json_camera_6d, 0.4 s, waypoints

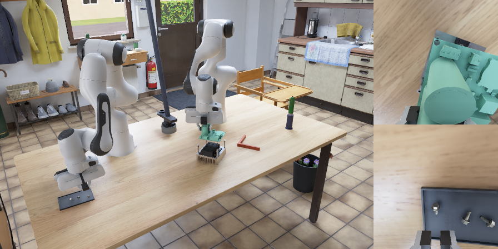R -457 285 1334, 13 88 45, -88 31 -36, 10. L 96 20 1576, 4 91 42, 99 3 -15, 34. Camera 845, -3 -91 -41
{"right": {"position": [-0.457, 0.285, 1.334], "rotation": [0.460, 0.350, -0.816, -0.878, 0.313, -0.361], "gripper": 0.010}, "left": {"position": [0.096, 0.020, 1.576], "rotation": [0.149, -0.418, 0.896, 0.988, 0.027, -0.151], "gripper": 0.034}}

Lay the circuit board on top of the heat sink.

{"right": {"position": [-0.457, 0.285, 1.334], "rotation": [0.459, 0.349, -0.817, -0.879, 0.314, -0.360], "gripper": 0.010}, "left": {"position": [0.094, 0.043, 1.586], "rotation": [0.210, -0.414, 0.886, 0.977, 0.056, -0.206], "gripper": 0.000}}
